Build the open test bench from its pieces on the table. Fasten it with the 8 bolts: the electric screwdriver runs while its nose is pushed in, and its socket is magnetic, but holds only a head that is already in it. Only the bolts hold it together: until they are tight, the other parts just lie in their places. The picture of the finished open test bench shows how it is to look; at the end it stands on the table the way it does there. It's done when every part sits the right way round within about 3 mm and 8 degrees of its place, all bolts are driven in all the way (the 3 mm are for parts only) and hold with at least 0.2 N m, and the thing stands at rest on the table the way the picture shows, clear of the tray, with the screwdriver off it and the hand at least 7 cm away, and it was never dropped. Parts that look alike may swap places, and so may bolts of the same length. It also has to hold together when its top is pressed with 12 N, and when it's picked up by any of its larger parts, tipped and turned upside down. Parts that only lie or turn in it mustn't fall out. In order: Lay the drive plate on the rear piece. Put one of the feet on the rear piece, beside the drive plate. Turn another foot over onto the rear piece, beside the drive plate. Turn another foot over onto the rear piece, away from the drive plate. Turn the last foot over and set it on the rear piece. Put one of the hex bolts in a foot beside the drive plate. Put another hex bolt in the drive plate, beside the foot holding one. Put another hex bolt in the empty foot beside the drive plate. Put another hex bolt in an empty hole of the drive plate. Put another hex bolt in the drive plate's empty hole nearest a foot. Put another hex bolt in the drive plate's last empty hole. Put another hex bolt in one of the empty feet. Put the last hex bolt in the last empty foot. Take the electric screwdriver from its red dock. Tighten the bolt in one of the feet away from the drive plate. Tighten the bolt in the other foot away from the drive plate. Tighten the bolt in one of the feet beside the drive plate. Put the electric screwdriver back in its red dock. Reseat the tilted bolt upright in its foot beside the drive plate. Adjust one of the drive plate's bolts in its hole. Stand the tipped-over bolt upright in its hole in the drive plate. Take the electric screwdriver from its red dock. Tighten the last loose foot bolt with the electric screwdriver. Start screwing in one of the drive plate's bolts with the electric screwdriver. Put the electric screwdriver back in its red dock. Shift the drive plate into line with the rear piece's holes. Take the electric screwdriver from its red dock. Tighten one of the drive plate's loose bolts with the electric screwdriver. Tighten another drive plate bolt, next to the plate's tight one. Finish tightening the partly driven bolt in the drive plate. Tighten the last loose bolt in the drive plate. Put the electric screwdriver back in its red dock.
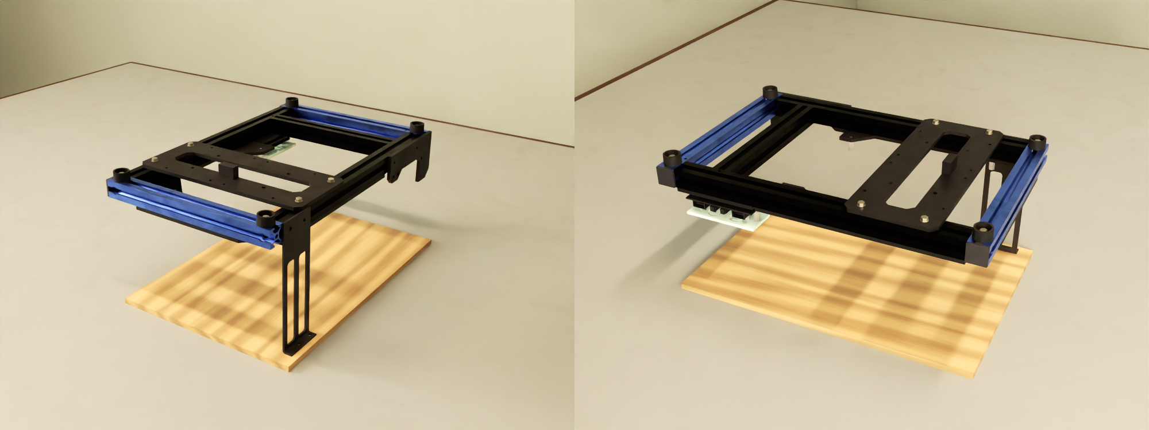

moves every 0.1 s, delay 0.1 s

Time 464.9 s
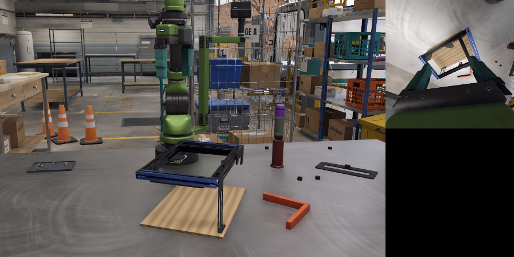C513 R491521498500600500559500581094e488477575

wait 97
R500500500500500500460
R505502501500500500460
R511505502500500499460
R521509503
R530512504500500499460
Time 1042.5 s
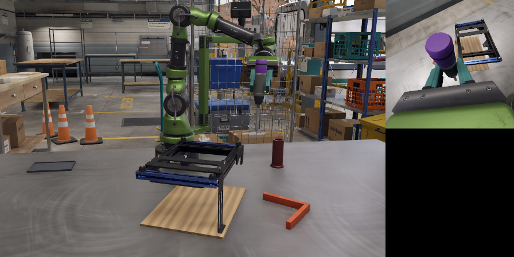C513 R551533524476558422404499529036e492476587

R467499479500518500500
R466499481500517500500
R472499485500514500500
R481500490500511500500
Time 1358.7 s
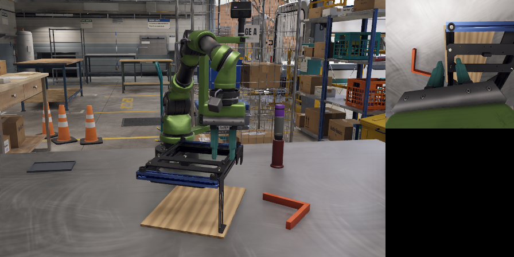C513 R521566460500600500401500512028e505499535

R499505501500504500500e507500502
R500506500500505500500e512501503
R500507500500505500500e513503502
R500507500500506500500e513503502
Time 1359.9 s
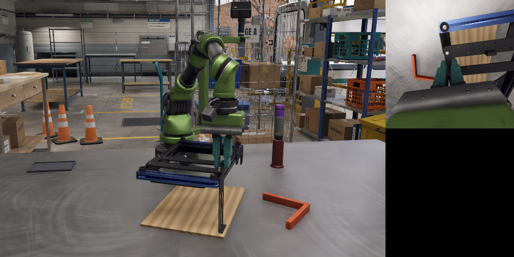C513 R521572461500600500403500525013e512501537

hold
hold
R501501500
hold
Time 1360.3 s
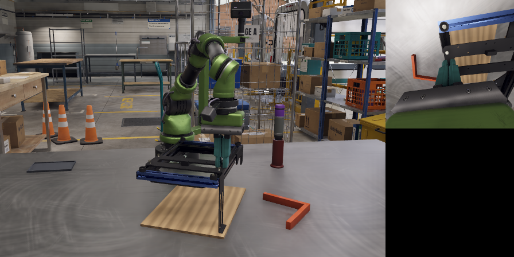C513 R521572461500600500403500525006e512501537

hold
hold
hold
hold
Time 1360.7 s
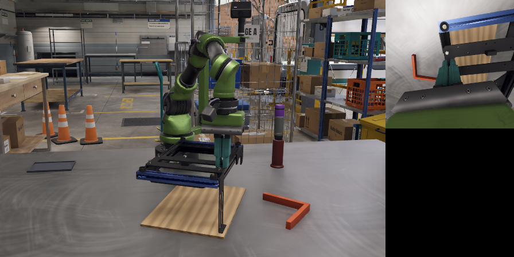C513 R521572461500600500403500525006e512501537

hold
hold
hold
hold
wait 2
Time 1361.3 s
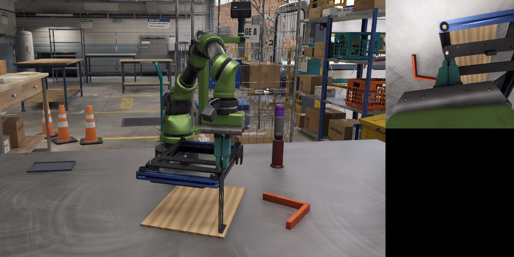C513 R521572461500600500403500525006e512501537

hold
hold
hold
hold
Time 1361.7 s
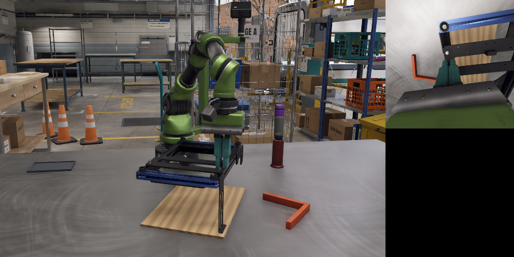C513 R521572461500600500403500525006e512501537

hold
hold
hold
hold
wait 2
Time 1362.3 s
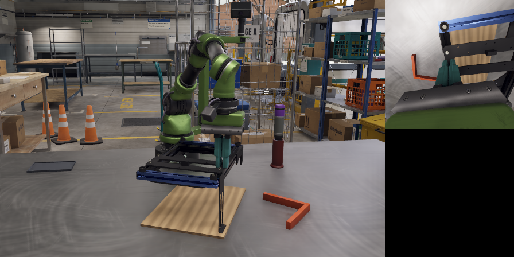C513 R521572461500600500403500525006e512501537

hold
hold
hold
hold
hold
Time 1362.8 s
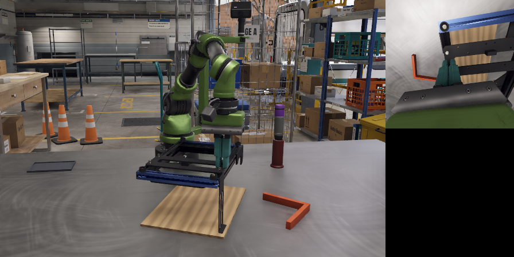C513 R521572461500600500403500525006e512501537

hold
hold
hold
hold
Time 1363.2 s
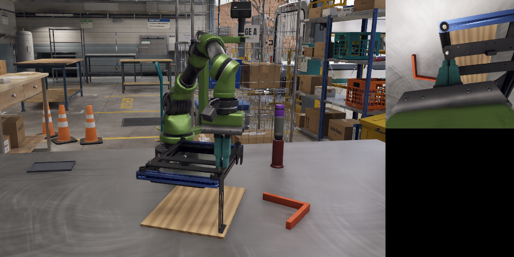C513 R521572461500600500403500525006e512501537

hold
hold
hold
hold
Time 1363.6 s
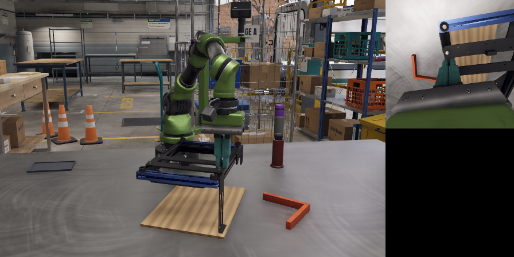C513 R521572461500600500403500525006e512501537

hold
hold
hold
hold
hold
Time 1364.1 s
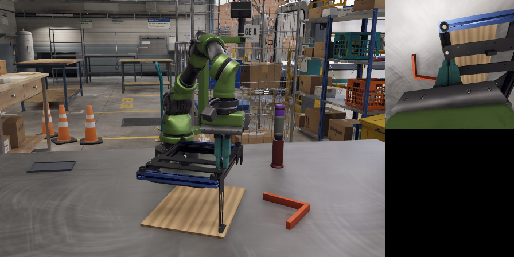C513 R521572461500600500403500525006e512501537

hold
hold
hold
hold
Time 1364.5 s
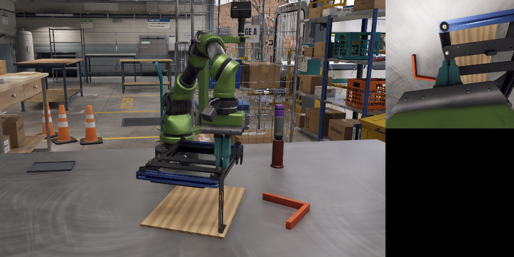C513 R521572461500600500403500525006e512501537

R500500500e504501500
R500499500
R500497499
R499494499e504501501
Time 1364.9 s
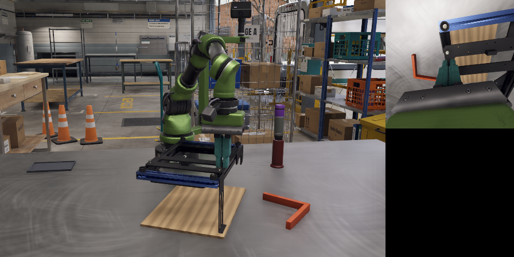C513 R521571461500600500403500525006e513501537

R499491500500499499500
R502488502500497497500
R503490502501494494500
R505496503501491490500
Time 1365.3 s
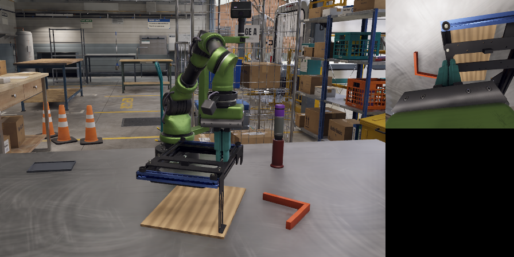C513 R521567461503600500402503522006e513501538

R505500504501489488500
R505500504500488487500
R506500504499488486500
R506500504498489486500
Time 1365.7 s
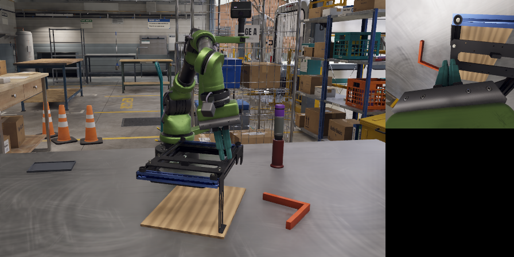C513 R523567463521598503402521505006e508499537

R506500504496489487500
R506499503495489487500
R506499503495490486500
R506498503494491486500
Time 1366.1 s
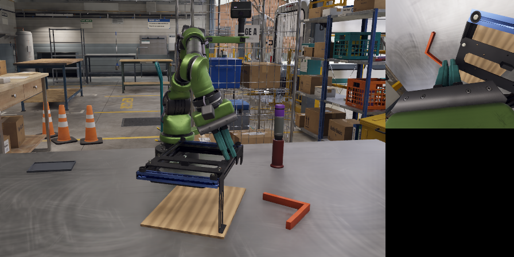C513 R526567464540591503410541486006e502496538

R506498502492492487500
R506498502491492487500
R505497502490493487500
R504497501489494488500
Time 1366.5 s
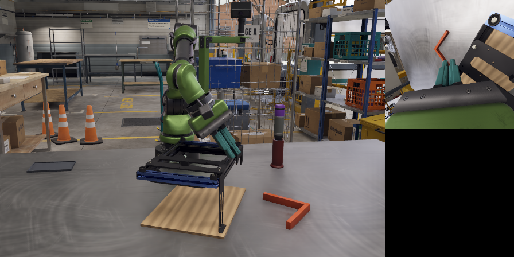C513 R529566465558581499422555470006e497494539

R504497501488495488500
R504497501487496489500
R503497500486497489500
R501497499486498490500
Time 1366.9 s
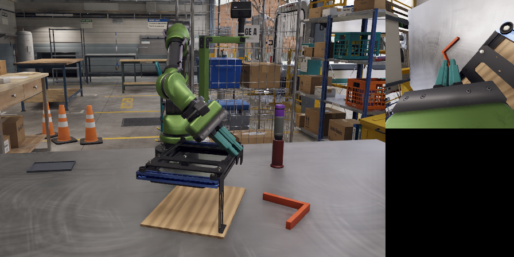C513 R531564466572568489436561453006e492491542

R500498499485499492500
R501497500484500493500
R500497500483502493500e497495508
R498497499483503495500
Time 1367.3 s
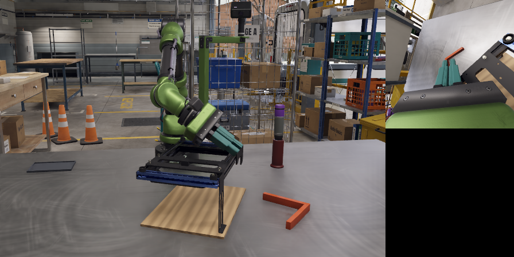C513 R531563466580554475444556439006e487489544

R497497498483504497500e503495507
R497498498483505498500
R497498499484506499500
R495497499484507501500
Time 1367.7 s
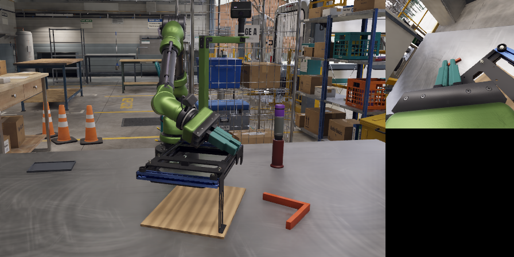C513 R530562465580541457442541430006e488487547

R494498498484508503500
R494498498485509504500
R494499499486509505500
R493500500487510507500
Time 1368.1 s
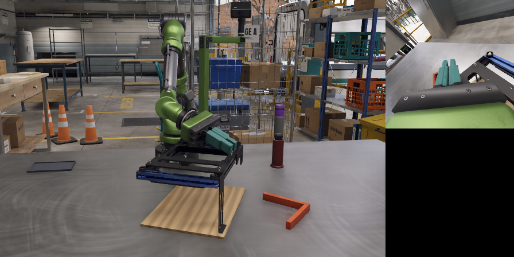C513 R527561464572532439431522431006e488485551

R492502500490510507500
R493503500492508507500
R495503500494506506500
R497503500497504504500
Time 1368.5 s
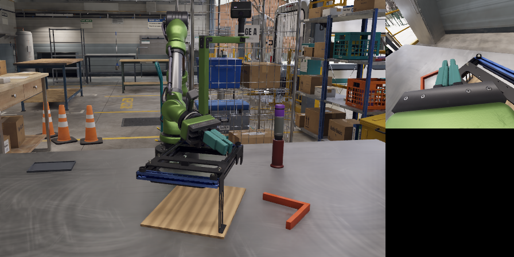C513 R524562464560529425421504439006e490484554

R498503500498502502500
R499504501499501501500
R500504501
hold
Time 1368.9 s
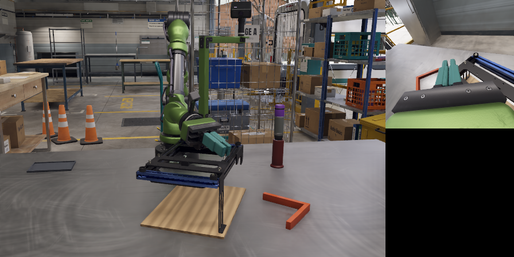C513 R524564465556529423419500441006e491484554

hold
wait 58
R500501500
R500502500
R500503500
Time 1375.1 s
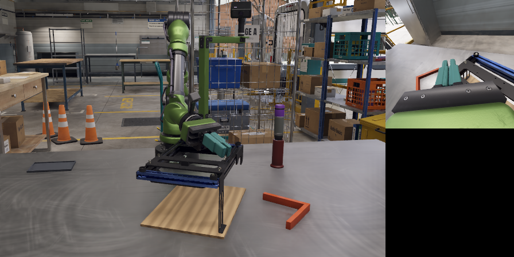C513 R524564465557529423419500441006e491484554

R500504500
R500503500
R500502500
hold
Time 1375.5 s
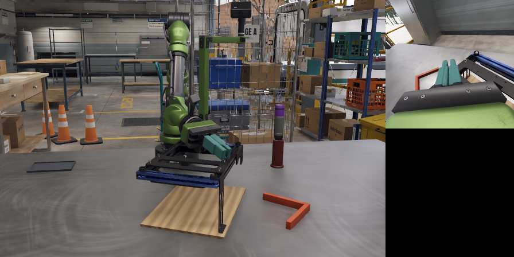C513 R524565465557529423419500441006e491484553

hold
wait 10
R500502500
R500503500
R500503501
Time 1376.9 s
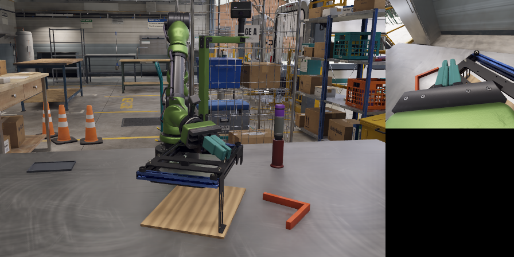C513 R524566465557529423419500441006e491485552

R500502501
hold
R500501500
hold
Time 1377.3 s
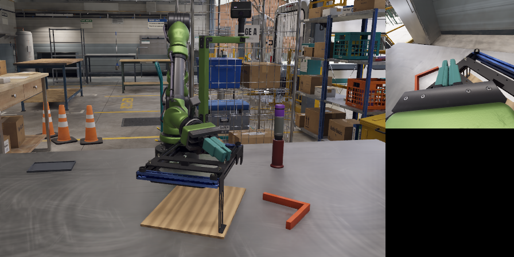C513 R524567465557529423419500441006e491485552

hold
hold
hold
hold
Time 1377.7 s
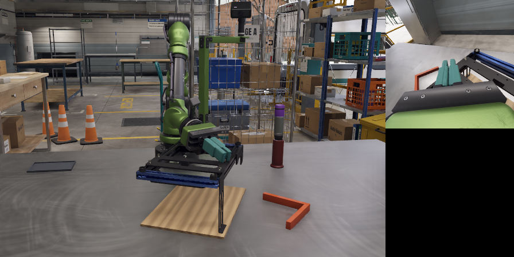C513 R524567465557529423419500441006e491485551

hold
hold
hold
hold
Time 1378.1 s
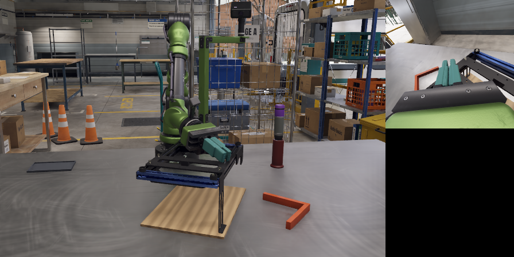C513 R524567465557529423419500441006e491485551

hold
hold
hold
R500500499
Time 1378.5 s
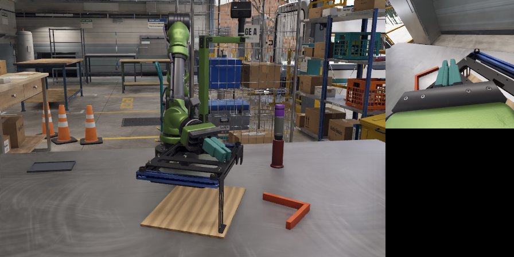C513 R524567465557529423419500441006e491485551

hold
R500501499
hold
hold
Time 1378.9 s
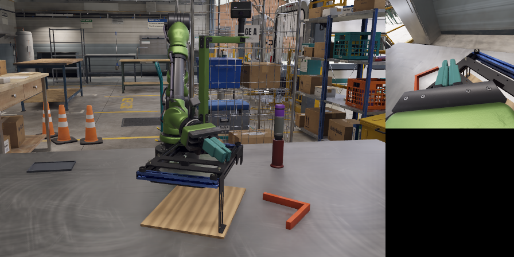C513 R524567465557529423419500441006e491485551

hold
hold
hold
hold
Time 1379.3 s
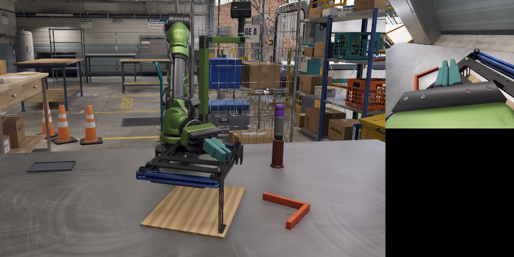C513 R524567464557529423419500441006e491485551

hold
hold
hold
hold
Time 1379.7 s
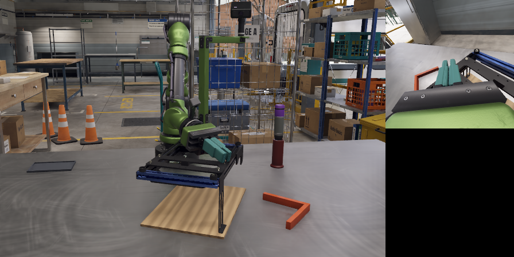C513 R524567464557529423419500441006e491485551

hold
hold
hold
hold
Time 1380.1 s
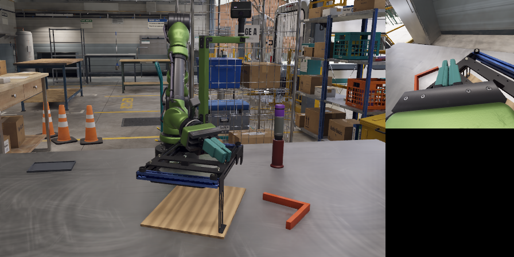C513 R524567464557529423419500441006e491485551

hold
hold
hold
hold
hold
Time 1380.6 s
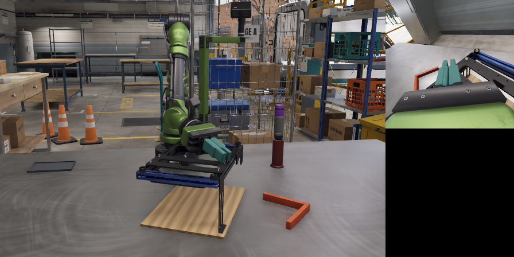C513 R524567464557529423419500441006e491485551

hold
hold
hold
hold
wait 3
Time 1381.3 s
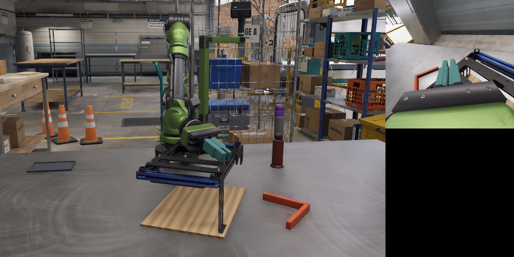C513 R524567464557529423419500441006e491485551

hold
hold
hold
hold
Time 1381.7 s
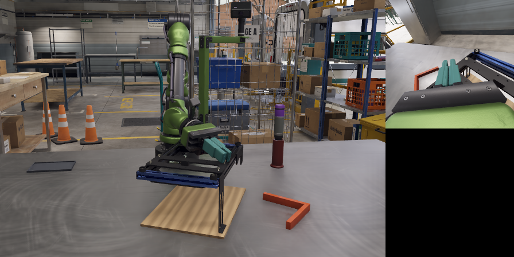C513 R524567464557529423419500441006e491485551

hold
hold
hold
hold
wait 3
